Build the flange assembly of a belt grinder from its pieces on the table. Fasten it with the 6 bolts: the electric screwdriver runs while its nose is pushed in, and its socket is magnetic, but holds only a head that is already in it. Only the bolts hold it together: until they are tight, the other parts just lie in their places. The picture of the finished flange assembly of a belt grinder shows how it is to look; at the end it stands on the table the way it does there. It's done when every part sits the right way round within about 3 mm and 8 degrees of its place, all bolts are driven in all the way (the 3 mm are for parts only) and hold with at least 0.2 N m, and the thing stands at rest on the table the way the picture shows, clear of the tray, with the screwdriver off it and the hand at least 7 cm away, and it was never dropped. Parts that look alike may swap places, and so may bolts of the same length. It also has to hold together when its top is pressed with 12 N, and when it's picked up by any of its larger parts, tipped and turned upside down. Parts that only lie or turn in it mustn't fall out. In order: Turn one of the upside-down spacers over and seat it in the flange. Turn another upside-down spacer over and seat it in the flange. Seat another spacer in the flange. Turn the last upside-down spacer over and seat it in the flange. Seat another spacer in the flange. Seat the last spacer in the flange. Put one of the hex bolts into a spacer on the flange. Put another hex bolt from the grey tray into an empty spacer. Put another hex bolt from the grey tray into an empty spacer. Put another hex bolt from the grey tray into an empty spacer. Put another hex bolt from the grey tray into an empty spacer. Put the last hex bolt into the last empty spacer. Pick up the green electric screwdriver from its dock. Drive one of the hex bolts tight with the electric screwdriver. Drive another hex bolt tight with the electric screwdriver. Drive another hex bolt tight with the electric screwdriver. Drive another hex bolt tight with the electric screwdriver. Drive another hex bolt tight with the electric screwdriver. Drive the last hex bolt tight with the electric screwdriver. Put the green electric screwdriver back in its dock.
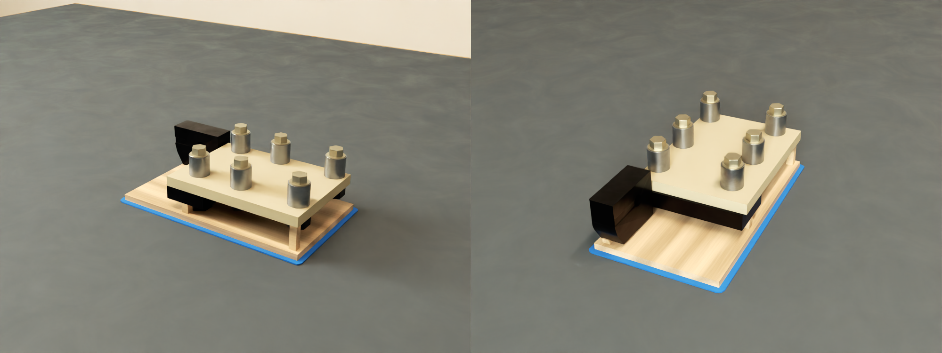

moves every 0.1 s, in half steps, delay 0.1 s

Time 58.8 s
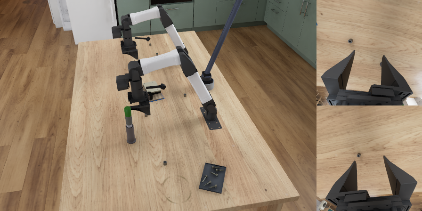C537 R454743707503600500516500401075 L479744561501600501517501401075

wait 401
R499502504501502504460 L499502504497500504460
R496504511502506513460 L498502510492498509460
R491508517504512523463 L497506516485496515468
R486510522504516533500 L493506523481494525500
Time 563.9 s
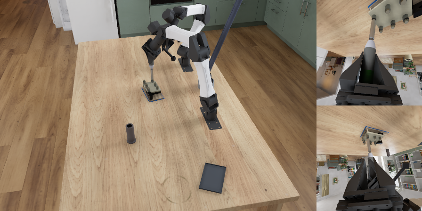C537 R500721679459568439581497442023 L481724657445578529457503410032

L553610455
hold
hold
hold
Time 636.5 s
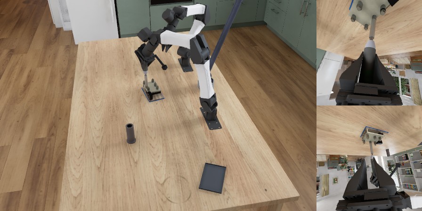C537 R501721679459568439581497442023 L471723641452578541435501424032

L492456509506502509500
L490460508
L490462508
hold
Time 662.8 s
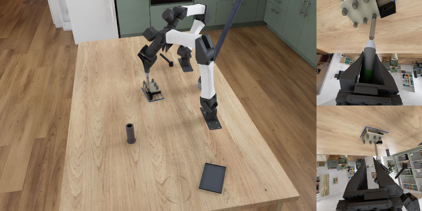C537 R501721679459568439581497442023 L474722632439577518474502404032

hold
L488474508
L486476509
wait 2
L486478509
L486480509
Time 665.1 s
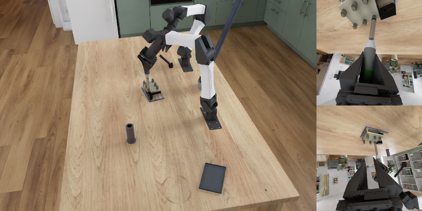C537 R501721679459568439581497442023 L474725631441578518474502404032

L563592459
L563592459
L563592459
L563592459
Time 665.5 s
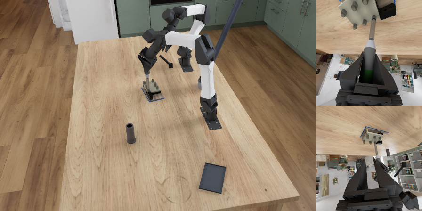C537 R501721679459568439581497442023 L474725631441578518474502404032

L563592459
L563592459
L563592459
hold
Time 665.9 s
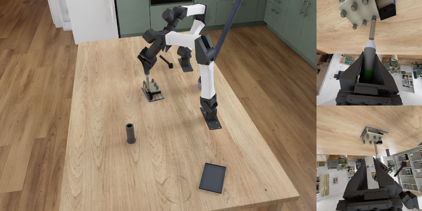C537 R501721679459568439581497442023 L474726631441578518474502404032

L563592459
hold
L565592460
hold
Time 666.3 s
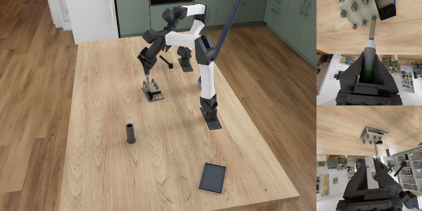C537 R501721679459568439581497442023 L474726631441578518474502404032

hold
hold
hold
hold
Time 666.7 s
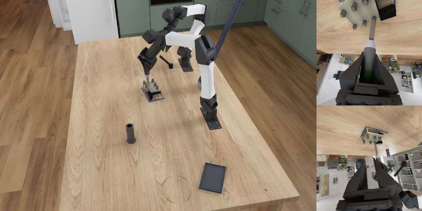C537 R501721679459568439581497442023 L474726631441578518475503403032

hold
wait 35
L563588461
L553572468478502465500
L543552478483502474500
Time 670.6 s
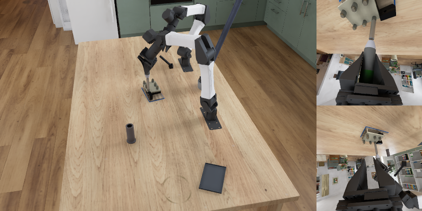C537 R501721679459568439581497442023 L474726631441578518474503403032

L534534484487502481500
L524514490492502488500
L513492498498500498500
L501472504505500507500
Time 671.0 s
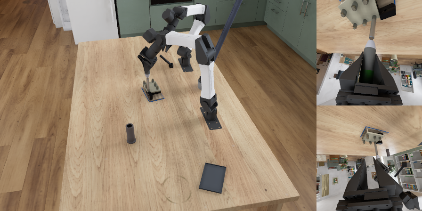C537 R501721679459568439581497442023 L474725632439578518474502403032

L494464509506500509500
L487460514508500512500
L487456514
L487452514
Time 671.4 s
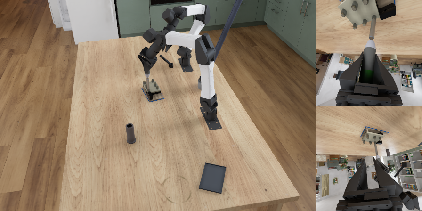C537 R501721679459568439581497442023 L474724632439577518475502403032

L488450512
L490450510
L490454508508500512500
L492456509506500509500
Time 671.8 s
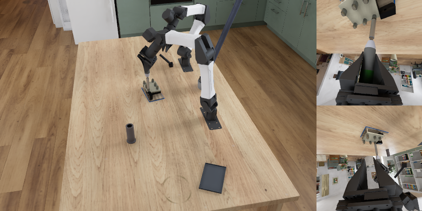C537 R501721679459568439581497442023 L474723632440578517475502403032

L493456507
L491458506
L488464508
L488464510
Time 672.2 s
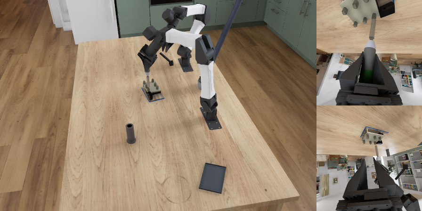C537 R501721679459568439581497442023 L474721631440578517475502403032

hold
hold
hold
hold
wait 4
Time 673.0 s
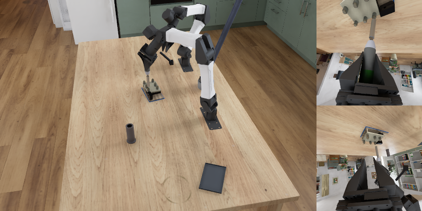C537 R501721679459568439581497442023 L474720631440578518475502403032

hold
hold
hold
hold
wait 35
